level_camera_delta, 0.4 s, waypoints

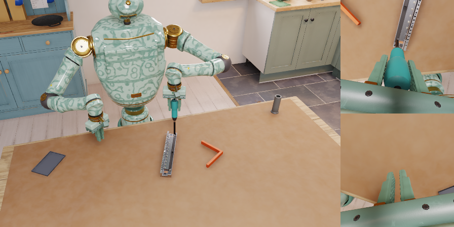R -362 991 1142, 0 100 -1, -57 0 -82, 11. L 9 899 1258, 0 100 -1, -100 0 9, 37. Base. Camera 1108, -1 60 80, 100 1 0

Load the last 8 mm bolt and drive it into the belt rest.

R500500500 L501500502500500500490
